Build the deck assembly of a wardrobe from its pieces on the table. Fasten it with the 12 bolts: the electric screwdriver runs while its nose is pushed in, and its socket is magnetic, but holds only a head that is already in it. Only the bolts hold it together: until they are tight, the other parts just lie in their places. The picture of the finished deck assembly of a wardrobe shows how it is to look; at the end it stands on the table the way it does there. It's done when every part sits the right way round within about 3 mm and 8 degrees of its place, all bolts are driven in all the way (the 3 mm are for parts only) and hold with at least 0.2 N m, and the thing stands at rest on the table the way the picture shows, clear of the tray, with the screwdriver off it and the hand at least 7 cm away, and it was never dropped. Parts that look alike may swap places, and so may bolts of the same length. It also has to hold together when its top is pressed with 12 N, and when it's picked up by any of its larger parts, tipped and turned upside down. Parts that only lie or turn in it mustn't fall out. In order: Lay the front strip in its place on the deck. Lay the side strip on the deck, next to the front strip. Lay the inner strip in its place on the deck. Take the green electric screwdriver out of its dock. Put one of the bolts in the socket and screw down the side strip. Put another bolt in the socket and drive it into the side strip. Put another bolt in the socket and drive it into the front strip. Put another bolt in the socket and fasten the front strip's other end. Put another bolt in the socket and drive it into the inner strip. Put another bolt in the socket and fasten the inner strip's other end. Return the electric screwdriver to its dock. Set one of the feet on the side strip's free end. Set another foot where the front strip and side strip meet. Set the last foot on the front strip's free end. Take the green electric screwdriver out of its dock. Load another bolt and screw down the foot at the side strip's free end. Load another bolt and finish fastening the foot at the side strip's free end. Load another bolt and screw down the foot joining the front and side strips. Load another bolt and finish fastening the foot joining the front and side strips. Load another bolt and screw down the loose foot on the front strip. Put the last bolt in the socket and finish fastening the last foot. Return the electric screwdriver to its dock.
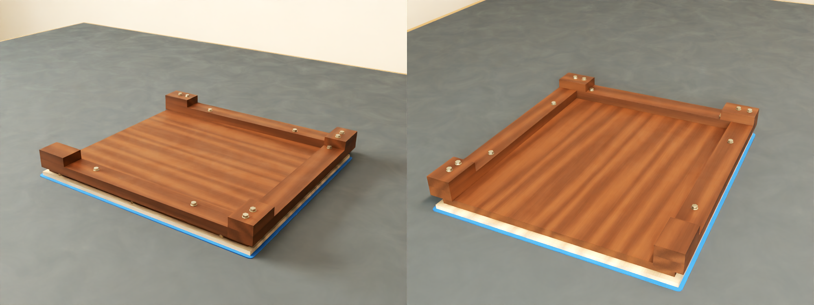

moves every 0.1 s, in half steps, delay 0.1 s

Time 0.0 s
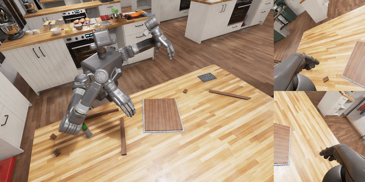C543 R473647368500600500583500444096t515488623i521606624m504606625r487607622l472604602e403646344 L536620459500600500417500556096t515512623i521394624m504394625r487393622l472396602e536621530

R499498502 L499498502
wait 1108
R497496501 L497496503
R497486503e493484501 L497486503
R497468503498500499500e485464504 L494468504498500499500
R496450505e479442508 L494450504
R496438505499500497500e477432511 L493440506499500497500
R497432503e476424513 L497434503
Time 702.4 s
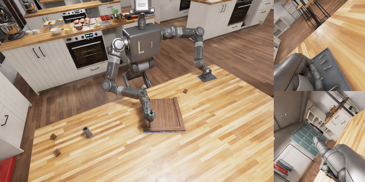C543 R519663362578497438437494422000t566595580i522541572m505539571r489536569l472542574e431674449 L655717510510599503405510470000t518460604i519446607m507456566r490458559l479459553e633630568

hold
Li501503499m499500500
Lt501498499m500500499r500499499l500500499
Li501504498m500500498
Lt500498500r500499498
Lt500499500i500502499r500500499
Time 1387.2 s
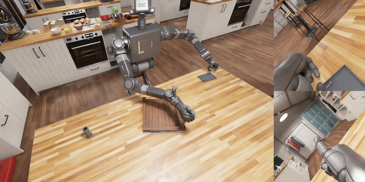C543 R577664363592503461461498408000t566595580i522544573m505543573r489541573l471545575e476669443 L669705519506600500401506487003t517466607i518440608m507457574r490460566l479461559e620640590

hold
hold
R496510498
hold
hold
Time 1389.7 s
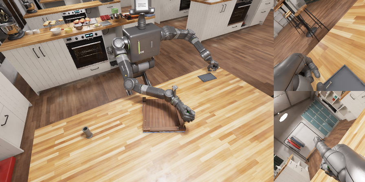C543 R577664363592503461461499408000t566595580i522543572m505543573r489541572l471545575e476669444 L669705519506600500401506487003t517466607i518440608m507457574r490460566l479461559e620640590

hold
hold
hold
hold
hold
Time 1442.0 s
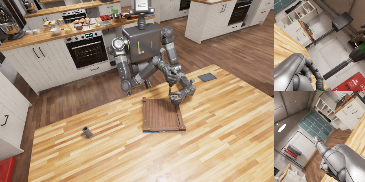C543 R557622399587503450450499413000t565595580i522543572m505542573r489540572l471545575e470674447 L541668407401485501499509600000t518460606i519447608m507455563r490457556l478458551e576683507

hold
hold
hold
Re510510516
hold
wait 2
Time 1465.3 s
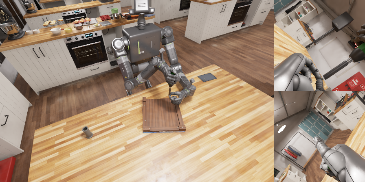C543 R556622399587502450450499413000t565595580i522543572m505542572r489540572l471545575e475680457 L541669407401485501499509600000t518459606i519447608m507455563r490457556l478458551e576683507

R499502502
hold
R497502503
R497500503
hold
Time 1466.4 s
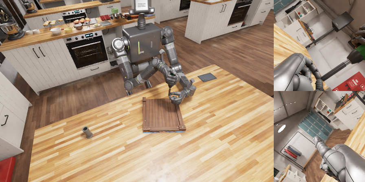C543 R556624399587502450450499413000t565595580i522543572m505542572r489540572l471545575e475681457 L541669407401485501499509600000t518459606i519447608m507455563r490457556l478458551e576683507

hold
Re507506510
hold
hold
hold
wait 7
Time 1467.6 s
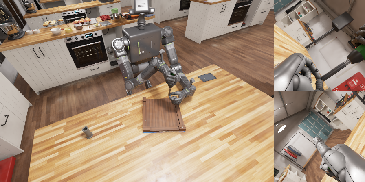C543 R556624399587502450450499413000t565595580i522543572m505542572r489540572l471545575e476682458 L541669407401485501499509600000t518459606i519447608m507455563r490457556l478458551e576683507

hold
hold
hold
hold
hold
hold
hold
hold
hold
hold
hold
hold
hold
hold
hold
hold
hold
hold
hold
Lt502494496
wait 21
Lt501494496
hold
hold
hold
hold
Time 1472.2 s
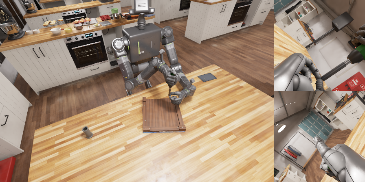C543 R556624399587502450450499413000t565595580i522543572m505542572r489540572l471545575e476681458 L541669407401485501499509600000t518459606i519447607m507455563r490457556l478458551e576683507

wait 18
Lt501494497
hold
Lt501497498i501504498
Re493496490 Lt500499500i500501500
Lt500501500i500499500
Lt500502500i500498500
Lt500503500i500497500
Lt500503500i499497500
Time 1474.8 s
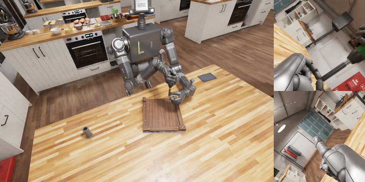C543 R556624399587502450450499413000t565595580i522543572m505542572r489540572l471545575e475681457 L541669407401485501499509600000t518461606i519446608m507455563r490457556l478458551e576683507

Lt500508501i499493500m500501504r500501502l500501501
Lt500505500m500500506r500502506l500501503
Lr500501505l500501504
Lm499500506r500501502l501503504
Re493496490 Lm499501505r500500502l501502505
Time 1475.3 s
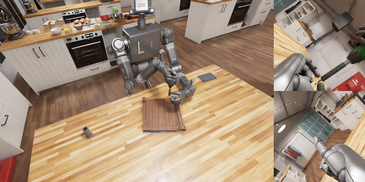C543 R556624399587502450450499413000t565595580i522543572m505542572r489540572l471545575e475681457 L541669407401485501499509600005t518467606i518438608m507455569r490458561l478459554e576683507

L503500503
R499494502e490492482 L510500502m500500502
R499492502 L523502502r500500502
R500490500 L533504500502500496500m500500501l500500501
R502488496 L540510499507500490500r500500502
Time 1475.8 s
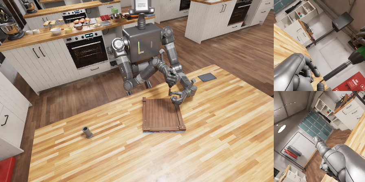C543 R556623399587502450450499413000t565595580i522543572m505542572r489540572l471545575e473680455 L543669407401485501499509600005t518467606i518438608m506456573r490459564l479461559e577683507

R508496484 L540514499512500479500
R515512467499498502500 L534520498517500473500r500501501
R523532451 L528520495521500468500r500501501
R526548435 L525522494525502465500e557466495
R530558426500498500500 L525520494526502463500
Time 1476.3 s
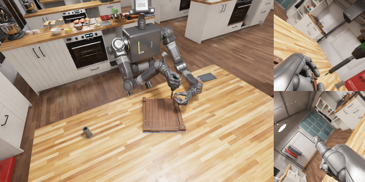C543 R560626392587502451451498413000t565595580i522543572m505542572r489540572l471545575e474678453 L552674406400504500500496600005t518467606i518438608m506457574r490460566l479461559e586679507

R530562421 L525524494524502463500
R532562420 L523524493523500464500
R533560423502498501500 L521524492523500464500
R533560429 L523524493525500465500
R528562434 L524524491526502463500
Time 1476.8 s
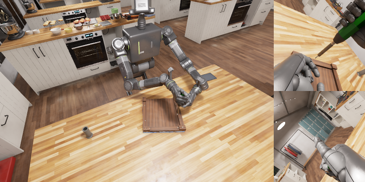C543 R568642373588502452452498412000t565595580i522543572m505542572r489540572l471545575e475676451 L558682404405532505497477597005t518467606i518438608m506457574r490460566l479461559e597670504

R523560445499498502500 L522524490526502463500
R516554461 L522522490524502463500
R507540479 L519522491524500463500
R503526495 L521522492523500464500
R499516502 L519522493523500464500
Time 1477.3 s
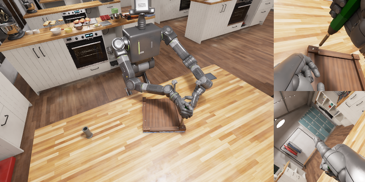C543 R572655362588502453453498412000t565595580i522543572m505542572r489540572l471545575e480674450 L564689402419557515488459591005t518467606i518438608m506457574r490460566l479461559e600660496

L519522493522502466500
L514518493520502470500
L511512496515502476500
L505506498509500484500
R499496502
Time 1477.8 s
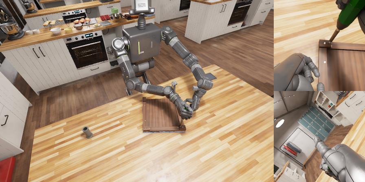C543 R572657362588502453453498412000t565595580i522543572m505542572r489540572l471545575e480674451 L569694400434571526478449583005t518467606i518438608m506457574r490460566l479461559e598651488

hold
hold
hold
hold
hold
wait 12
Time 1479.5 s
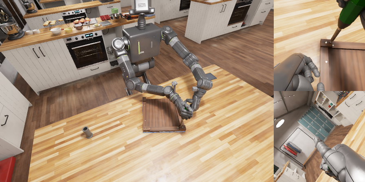C543 R572657362588502453453498412000t565595580i522543572m505542572r489540572l471545575e480674451 L569695400436572527477449583005t518467606i518438608m506457574r490460566l479461559e597650487

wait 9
Rr500500497
hold
hold
hold
hold
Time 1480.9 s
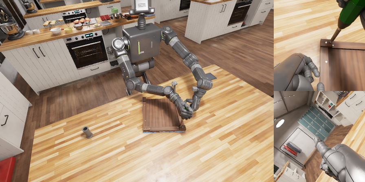C543 R572657362588502453453498412000t565595580i522543572m505542572r489540572l471545575e480674451 L569695400436572527477449583005t518467606i518438608m506457574r490460566l479461559e597650487

hold
hold
hold
hold
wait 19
R500496500
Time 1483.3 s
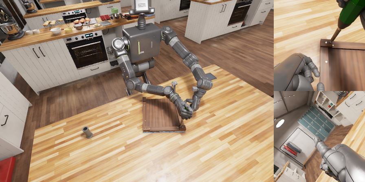C543 R572657362588502453453498412000t565595580i522543572m505542572r489540572l471545575e480674451 L569695400436572527477449583005t518467606i518438608m506457574r490460566l479461559e597650487

hold
R500498500
R497502501
R497502501
R499502502
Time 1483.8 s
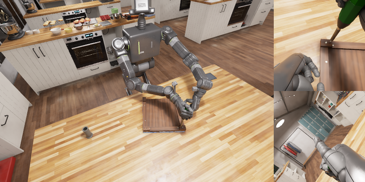C543 R573657362588502453453498412000t565595580i522543572m505542572r489540572l471545575e480674451 L569695400436572527477449583005t518467606i518438608m506457574r490460566l479461559e597650487

R499502502
R499504502
R497504501
R499502502
R499504502
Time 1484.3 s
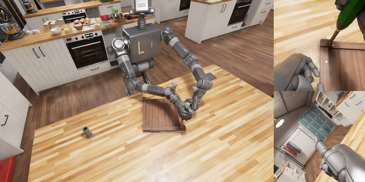C543 R573659362588502453453498412000t565595580i522543572m505542572r489540572l471545575e480674451 L569695400436572526477449583005t518467606i518438608m506457574r490460566l479461559e597650487

R499504502
R499506502
R499506502
R499508502
R497510501
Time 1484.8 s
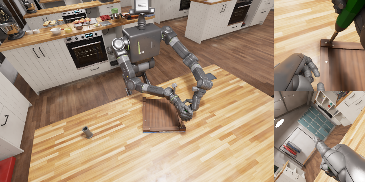C543 R573661362588502453453498412000t565595580i522543572m505542572r489540572l471545575e481675452 L569695400436572526477449583005t518467606i518438608m506457574r490460566l479461559e597650487

R497510503
R499496502
hold
R498496499
hold
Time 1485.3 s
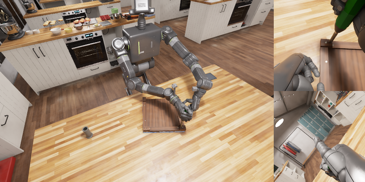C543 R573662362588503453453498412000t566595580i522543572m505542572r489540572l471545575e481675452 L569695400436572527477449583005t518467606i518438608m506457574r490460566l479461559e597650487

hold
hold
hold
hold
hold
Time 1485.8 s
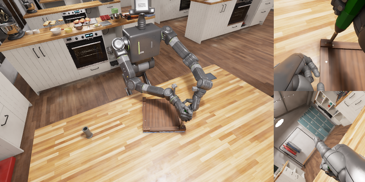C543 R573662362588502453453498412000t566595580i522543572m505542572r489540572l471545575e481675452 L569695400436572526477449583005t518467606i518438608m506457574r490460566l479461559e597650487

hold
hold
hold
hold
hold
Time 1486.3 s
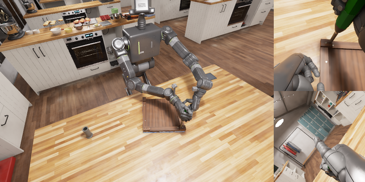C543 R573662362588502453453498412000t566595580i522543572m505542572r489540572l471545575e481675452 L569695400436572527477449583005t518467606i518438608m506457574r490460566l479461559e597650487

hold
hold
hold
hold
hold
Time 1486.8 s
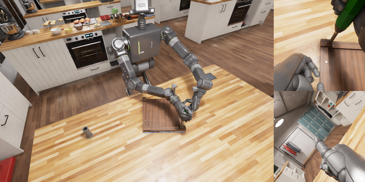C543 R573662362588502453453498412000t566595580i522543572m505542572r489540572l471545575e481675452 L569695400436572527477449583005t518467606i518438608m506457574r490460566l479461559e597650487

hold
hold
hold
hold
hold
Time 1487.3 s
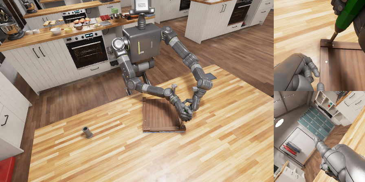C543 R573662362588502453453498412000t566595580i522543572m505542572r489540572l471545575e481675452 L569695400436572526477449583005t518467606i518438608m506457574r490460566l479461559e597650487

hold
hold
hold
hold
hold
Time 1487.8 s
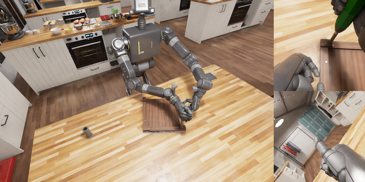C543 R573662362588502453453498412000t566595580i522543572m505542572r489540572l471545575e481675452 L569695400436572527477449583005t518467606i518438608m506457574r490460566l479461559e597650487

hold
hold
hold
hold
hold
